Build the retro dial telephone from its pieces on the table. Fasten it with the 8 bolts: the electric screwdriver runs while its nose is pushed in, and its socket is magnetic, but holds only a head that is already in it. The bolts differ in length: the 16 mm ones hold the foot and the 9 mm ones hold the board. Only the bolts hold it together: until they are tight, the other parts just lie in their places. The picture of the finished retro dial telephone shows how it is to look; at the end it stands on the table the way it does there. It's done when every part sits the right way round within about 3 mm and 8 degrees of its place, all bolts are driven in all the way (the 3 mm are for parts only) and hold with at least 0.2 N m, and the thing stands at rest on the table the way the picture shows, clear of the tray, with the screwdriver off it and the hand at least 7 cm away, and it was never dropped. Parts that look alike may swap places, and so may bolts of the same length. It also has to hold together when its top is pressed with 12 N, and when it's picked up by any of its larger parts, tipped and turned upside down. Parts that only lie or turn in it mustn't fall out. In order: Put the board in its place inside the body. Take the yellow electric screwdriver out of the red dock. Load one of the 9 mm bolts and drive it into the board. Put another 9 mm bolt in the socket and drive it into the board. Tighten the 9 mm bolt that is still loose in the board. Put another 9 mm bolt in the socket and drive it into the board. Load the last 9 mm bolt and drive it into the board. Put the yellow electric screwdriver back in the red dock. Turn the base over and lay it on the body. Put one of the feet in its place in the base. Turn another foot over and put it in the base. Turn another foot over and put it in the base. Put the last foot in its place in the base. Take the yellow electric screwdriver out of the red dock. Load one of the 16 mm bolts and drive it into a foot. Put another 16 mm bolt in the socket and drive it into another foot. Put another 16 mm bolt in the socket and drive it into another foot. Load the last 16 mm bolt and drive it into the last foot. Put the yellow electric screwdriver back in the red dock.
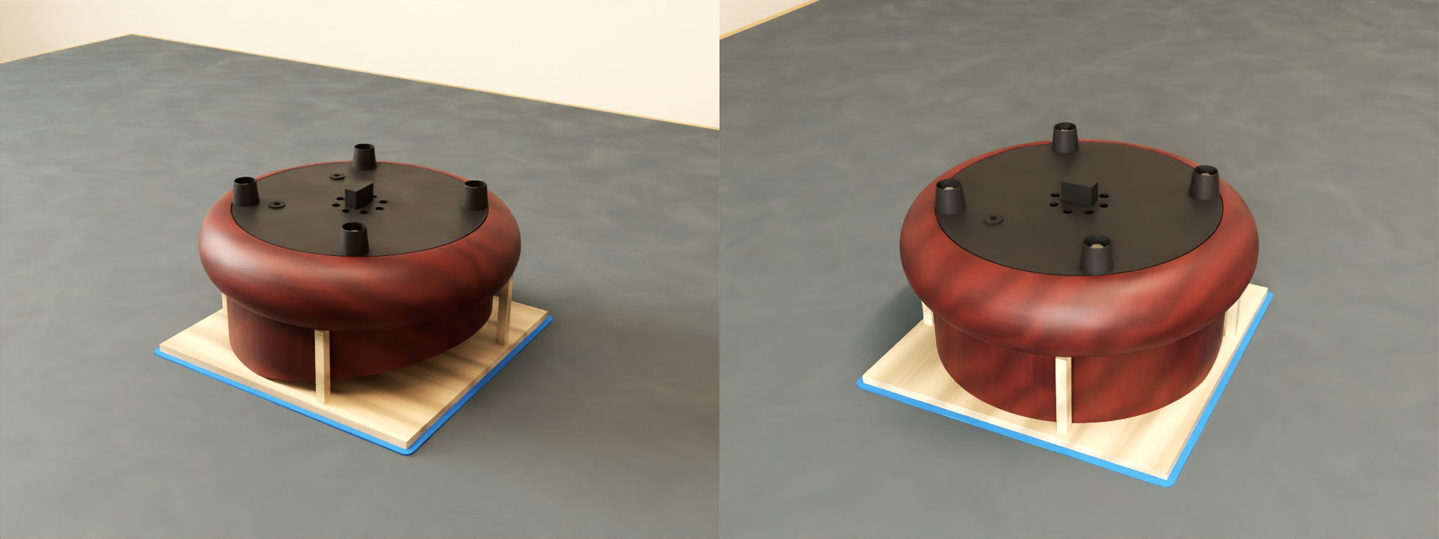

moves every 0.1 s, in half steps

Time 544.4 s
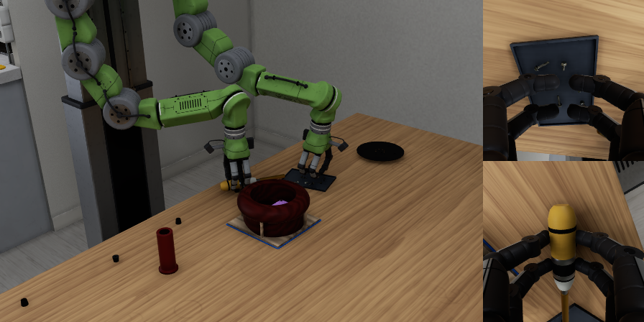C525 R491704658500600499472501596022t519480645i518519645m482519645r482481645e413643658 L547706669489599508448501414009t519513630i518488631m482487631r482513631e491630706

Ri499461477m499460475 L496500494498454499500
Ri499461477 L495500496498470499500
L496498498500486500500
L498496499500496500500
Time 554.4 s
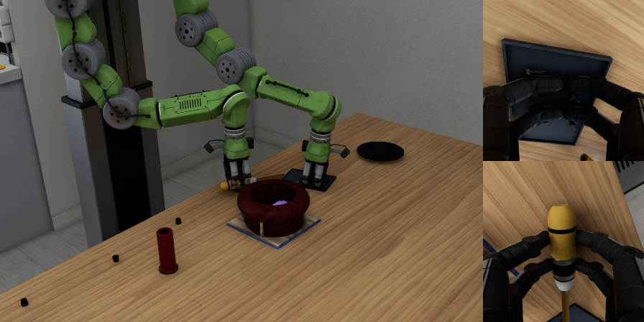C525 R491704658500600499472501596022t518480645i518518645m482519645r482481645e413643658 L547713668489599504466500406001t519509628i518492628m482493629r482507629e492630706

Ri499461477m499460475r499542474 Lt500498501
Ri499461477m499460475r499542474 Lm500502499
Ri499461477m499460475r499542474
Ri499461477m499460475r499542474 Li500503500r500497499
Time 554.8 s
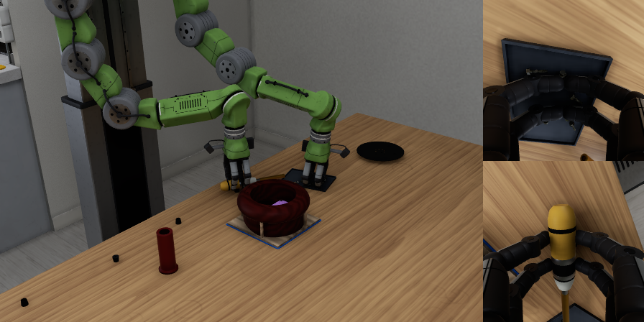C525 R491704658500600499472501596022t518480645i518518645m482519645r482481645e413643658 L547713668489599504466500406000t519507628i518493628m482493629r482507629e492630706

Ri499461477m499460475r499542474
Rt501526488i499461477m499460475r499542474
Ri499461477m499460475r499542474 Lm500503499
Ri499461477m499460475r499542474 Lt500499500e515464491
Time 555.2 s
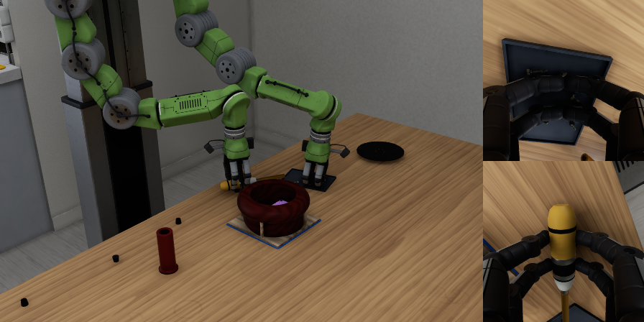C525 R491704658500600499472501596022t519480645i518518645m482519645r482481645e413643658 L547713668489599504466500406000t519507628i518493628m482493629r482506629e492630706

Ri499461477m499460475r499542474e500492500
Ri499461477m499460475r499542474 Le509486495
Ri499461477m499460475r499542474
Ri499461477m499460475r499542474
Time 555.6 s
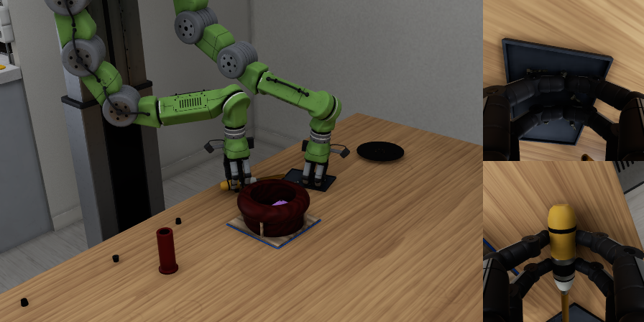C525 R491704658500600499472501596022t519480645i518518645m482519645r482481645e413641658 L547713668489599504466500406000t519507628i518493628m482494629r482506629e493626705

Ri499461477m499460475r499542474 Lt500497500i500504499m500504498r500496498
Ri499461477m499460475r499542474 Lt500495498i500508496m500508495r500492495
Ri499461477m499460475r499542474 Lt500493497i500510495m500510494r500490494
Ri499461477m499460475r499542474 Lr500490494
Ri499461477m499460475r499542474
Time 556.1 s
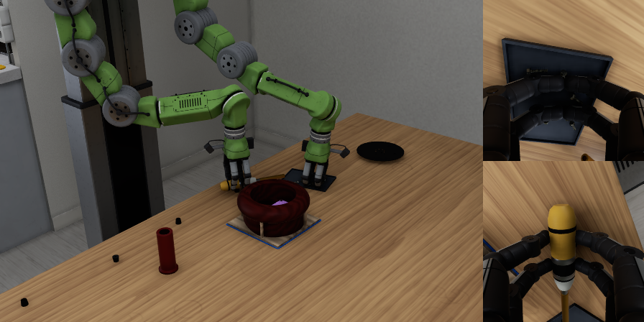C525 R491704658500600499472501596022t519480645i518518645m482519645r482481645e413641658 L547713668489599504466500406000t519507628i518493628m482494629r482506629e493626705

Rt499526488i499461477m499460475r499542474
Ri499461477m499460475r499542474 Lm500510494
Ri499461477m499460475r499542474
Ri499461477m499460475r499542474
Ri499461477m499460475r499542474 Le508490497
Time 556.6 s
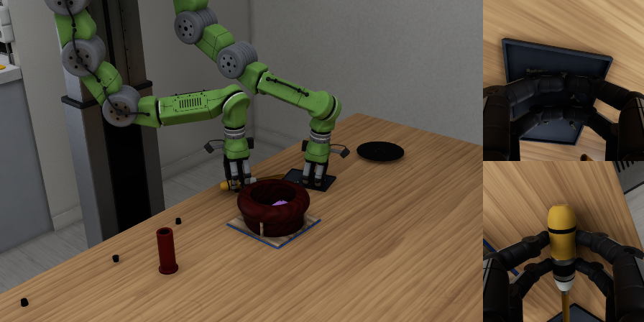C525 R491704658500600499472501596022t518480645i518518645m482519645r482481645e413641658 L547713668489599504466500406000t519507628i518493628m482494629r482506629e493626705

Ri499461477m499460475r499542474
Ri499461477m499460475r499542474
Ri499461477m499460475r499542474
Ri499461477m499460475r499542474
Ri499461477m499460475r499542474
Ri499461477m499460475r499542474
Ri499461477m499460475r499542474 L497504503
Ri499461477m499460475r499542474 L497500503
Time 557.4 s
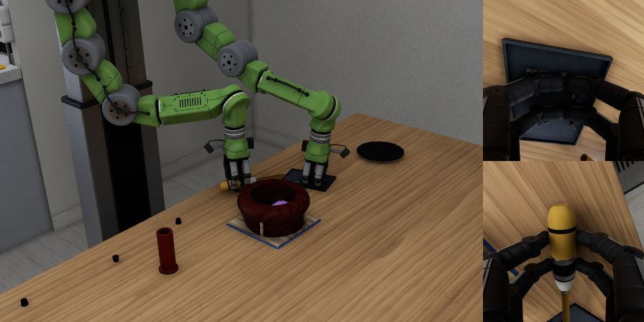C525 R491704658500600499472501596022t518480645i518518645m482519645r482481645e413640658 L547713668489599504466500406000t519507628i518493628m482494629r482506629e494624705

Ri499461477m499460475r499542474 L496492500i500511494
Ri499461477m499460475r499542474 L496482500499502502500
Ri499461477m499460475r499542474 L497474501499506502500
Ri499461477m499460475r499542474 L498472504498514499500
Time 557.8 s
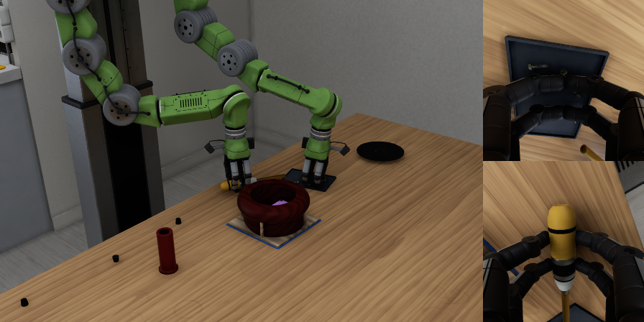C525 R491704658500600499472501596022t518480645i518518645m482519645r482481645e413640658 L547710668488599504464500407000t519506629i518493629m482494629r482506629e493624706

Ri499461477m499460475r499542474 L498478504496532500500
Ri499461477m499460475r499542474 L498488504493548501500
Ri499461477m499460475r499542474 L500494504494560499500
Ri499461477m499460475r499542474 L499498506494568499500
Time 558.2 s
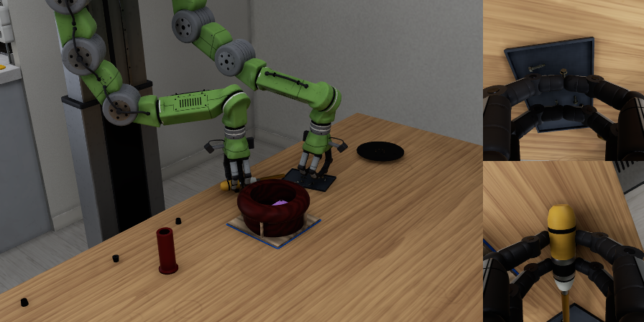C525 R491704658500600499472501596022t518480645i518518645m482519645r482481645e413640658 L548707669490599504435496424000t519506629i518493629m482494629r482506629e491624707

Ri499461477m499460475r499542474 L498498505492570499500
Ri499461477m499460475r499542474 L497498507492570499500
Ri499461477m499460475r499542474 L497498507492570499500i500511492
Ri499461477m499460475r499542474 L497500507494570499500t500494497
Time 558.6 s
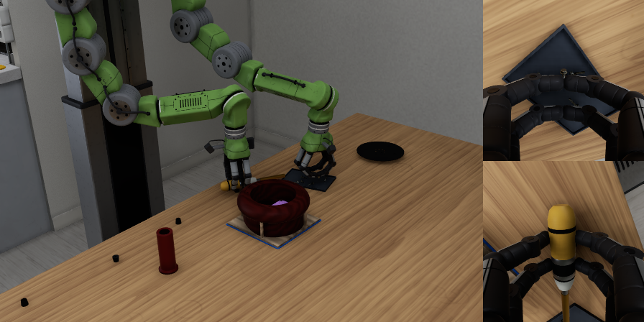C525 R491704658500600499472501596022t518480645i518518645m482519645r482481645e413640658 L548707670492600503405493469000t519506629i518493629m482494629r482506629e489627709

Ri499461477m499460475r499542474 L499498506495570498500
Ri499461477m499460475r499542474 L499498506495570498500
Ri499461477m499460475r499542474 L499498508495572498500e492516508
Ri499461477m499460475r499542474 L499498508495572498500
